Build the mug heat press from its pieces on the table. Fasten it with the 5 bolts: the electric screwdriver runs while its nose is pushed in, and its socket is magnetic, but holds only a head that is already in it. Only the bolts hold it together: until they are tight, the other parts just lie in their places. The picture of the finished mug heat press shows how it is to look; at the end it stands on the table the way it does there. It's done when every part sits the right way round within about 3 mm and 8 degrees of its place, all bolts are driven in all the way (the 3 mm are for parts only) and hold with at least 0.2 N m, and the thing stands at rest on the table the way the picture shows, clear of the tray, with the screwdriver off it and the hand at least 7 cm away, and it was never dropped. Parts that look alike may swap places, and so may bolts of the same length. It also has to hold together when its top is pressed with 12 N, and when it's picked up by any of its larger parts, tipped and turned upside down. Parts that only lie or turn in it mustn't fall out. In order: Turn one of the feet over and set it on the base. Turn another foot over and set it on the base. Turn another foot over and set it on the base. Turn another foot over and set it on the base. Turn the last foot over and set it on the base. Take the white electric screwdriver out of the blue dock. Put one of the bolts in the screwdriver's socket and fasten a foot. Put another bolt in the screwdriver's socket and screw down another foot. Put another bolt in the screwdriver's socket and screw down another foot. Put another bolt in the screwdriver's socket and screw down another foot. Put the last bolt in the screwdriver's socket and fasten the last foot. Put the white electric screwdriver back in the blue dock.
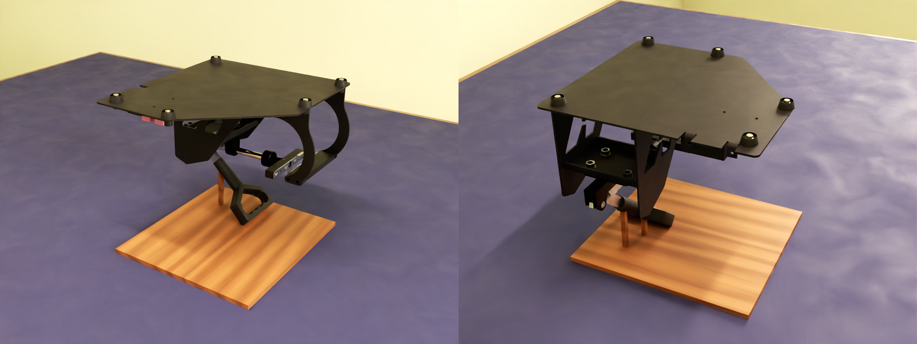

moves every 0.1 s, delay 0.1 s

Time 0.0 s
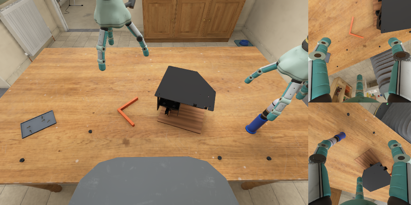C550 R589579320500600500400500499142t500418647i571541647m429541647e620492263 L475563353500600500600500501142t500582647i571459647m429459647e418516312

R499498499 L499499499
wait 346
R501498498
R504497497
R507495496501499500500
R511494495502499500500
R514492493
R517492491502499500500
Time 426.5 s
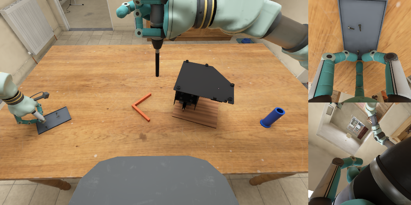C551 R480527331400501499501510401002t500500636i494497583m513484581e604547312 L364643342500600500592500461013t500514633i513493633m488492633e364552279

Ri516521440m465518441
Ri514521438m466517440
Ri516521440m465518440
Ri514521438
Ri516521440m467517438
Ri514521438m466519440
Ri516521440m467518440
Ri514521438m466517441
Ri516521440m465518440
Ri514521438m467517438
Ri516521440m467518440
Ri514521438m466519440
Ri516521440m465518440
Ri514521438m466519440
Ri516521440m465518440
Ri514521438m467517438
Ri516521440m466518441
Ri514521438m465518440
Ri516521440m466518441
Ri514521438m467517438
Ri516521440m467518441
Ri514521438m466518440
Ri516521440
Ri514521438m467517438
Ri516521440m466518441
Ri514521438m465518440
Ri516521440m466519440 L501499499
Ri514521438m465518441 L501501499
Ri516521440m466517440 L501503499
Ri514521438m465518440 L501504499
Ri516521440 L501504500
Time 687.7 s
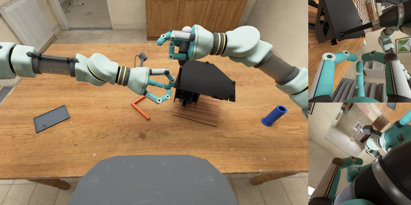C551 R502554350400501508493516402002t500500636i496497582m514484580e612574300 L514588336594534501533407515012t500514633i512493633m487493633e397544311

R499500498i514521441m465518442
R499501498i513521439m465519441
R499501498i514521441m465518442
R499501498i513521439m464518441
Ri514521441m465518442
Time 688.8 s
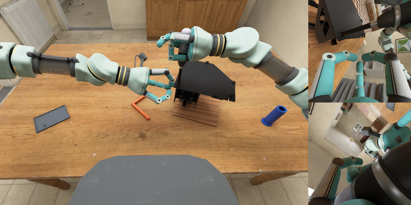C551 R502555350400502508493517402002t500500636i496497582m514484580e612574300 L514588337594534501533407515012t500514633i512493633m487493633e397544311

Ri513521439m466517439
Ri514521441m465518442
Ri513521439m466517439
Ri514521441m465518442
Ri513521439m465519442
Ri514521441m465518442
Ri513521439m466517439
Ri514521441m465518442
Ri513521439m466517439
Ri514521441m464518442
Ri513521439m466517439
Ri514521441m464518442
Ri513521439m466518439
Ri514521441m465518442
Ri513521439m466517439
Ri514521441m465518442
Ri513521439m464518441
Ri514521441m465518442
Ri513521439m464518441
Ri514521441m465518442
Ri513521439m466517439
Ri514521441m464518442
Ri513521439m466517439
Ri514521441m465518442
Ri513521439m466517439
Ri514521441m465518442
R500497499i513521439m465519441
R500496499i514521441m465518442
R501495499i513521439m464518441
Ri514521441m465518442
R502497498i513521439m466517439
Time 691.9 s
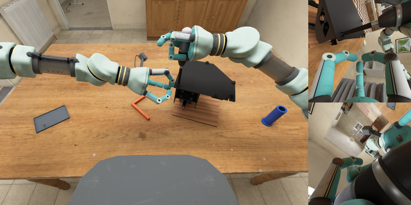C551 R502554350400501508493516402002t500500636i496497582m514484580e612574300 L514588336594534501533407515012t500514633i512493633m487493633e397544311

R501499499i514521441m465518442
Ri513521439m466517439
R499500499i514521441m464518441
R499500499i513521439m466517439
R499501499i514521441m465518442
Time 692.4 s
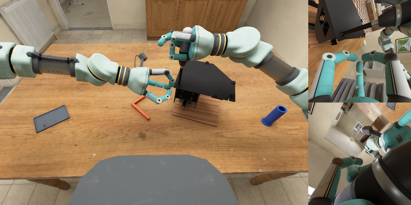C551 R503555350400501508493516402002t500500636i496497582m514484580e612574300 L514588336594534501533407515012t500514633i512493633m487493633e397544311

Ri513521439m466517439
Ri514521441m465518442
R500501499i513521439m466517439
R500501499i514521441m465518442
R500498499i513521439m465519441
Ri514521441m465518441
R500498499i513521439m466517439
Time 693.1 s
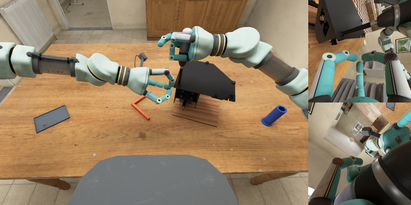C551 R503555350400502508493517402002t500500636i496497582m514484580e612574300 L514588336594534501533407515012t500514633i512493633m487493633e397544311

Ri514521441m466518442
Ri513521439m466517439
Ri514521441m464518442
Ri513521439m466517439
Ri514521441m464518442
Ri513521439m466518439
Ri514521441m465518442
Ri513521439m466517439
Ri514521441m465518442
Ri513521439m464518441
Ri514521441m465518442
Ri513521439m464518441
Ri514521441m465518442
Ri513521439m466517439
Ri514521441m464518442
Ri513521439m466517439
Ri514521441m465518442
Ri513521439m466517439
Ri514521441m465518442
Ri513521439m465519441
Ri514521441m465518442
Ri513521439m464518441
Ri514521441m465518442
Ri513521439m466517439
Ri514521441m465518442
Ri513521439m466517439
Ri514521441m464518441
R499497498i513521439m466517439
R499496498500500500500i514521441m465518442
Ri513521439m466517439
Ri514521441m465518442
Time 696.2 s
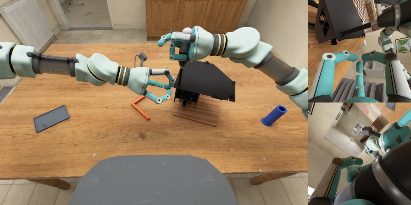C551 R503555350400501508493516402002t500500636i496497582m514484580e612574300 L514588336594534501533407515012t500514633i512493633m487493633e397544311

R499498497i513521439m466517439
R499499497i514521441m465518442
Ri513521439m465519442
R500500499i514521441m465518442
R500500499i513521439m466517439
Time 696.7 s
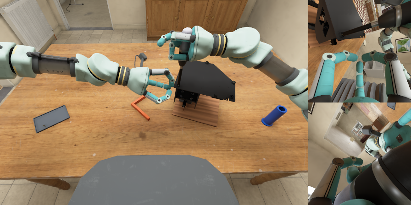C551 R503555349400501508493516402002t500500636i496497582m514484580e612574300 L514588336594534501533407515012t500514633i512493633m487493633e397544311

R500500499i514521441m465518442
R499500498i513521439m466517439
R499501498i514521441m464518442
R500501499i513521439m466517439
Ri514521441m464518442
R500498499i513521439m466518439
R500498499i514521441m465518442
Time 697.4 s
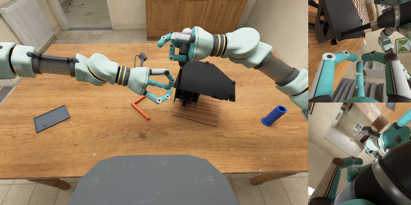C551 R503555350400501508493517402002t500500636i496497582m514484580e612574300 L514588336594534501533407515012t500514633i512493633m487493633e397544311

Ri513521439m467517439
Ri514521441m465518442
Ri513521439m464518441
Ri514521441m465518442
Ri513521439m464518441
Ri514521441m465518442
Ri513521439m466517439
Ri514521441m464518442
Ri513521439m466517439
Ri514521441m465518442
Ri513521439m466517439
Ri514521441m465518442
Ri513521439m465519441
Ri514521441m465518442
Ri513521439m464518441
Ri514521441m465518442
Ri513521439m466517439
Ri514521441m465518442
Ri513521439m466517439
Ri514521441m464518441
Ri513521439m466517439
Ri514521441m465518442
Ri513521439m466517439
Ri514521441m465518442
Ri513521439m466517439
Ri514521441m465518442
R500498499i513521439m465519442
R500497499i514521441m465518442
R500496499i513521439m466517439
R500496499i514521441m465518442
Ri513521439m466517439
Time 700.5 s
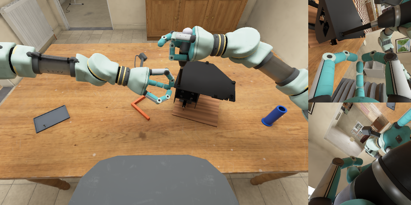C551 R503555350400501508493516402002t500500636i496497582m514484580e612574300 L514588336594534501533407515012t500514633i512493633m487493633e397544311

Ri514521441m464518442
Ri513521439m466517439
R499499498i514521441m464518442
R499500498i513521439m466518439
Ri514521441m465518442
R499500499i513521439m466517439
R499500499i514521441m465518442
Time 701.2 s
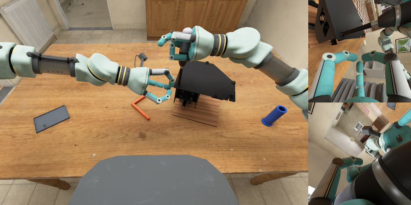C551 R503555350400501508492516402002t500500636i496497582m514484580e612574300 L514588336594534501533407515012t500514633i512493633m487493633e397544311

R499501499i513521439m464518441
Ri514521441m465518442
R499498499i513521439m464518441
R500498499i514521441m465518442
Ri513521439m466517439
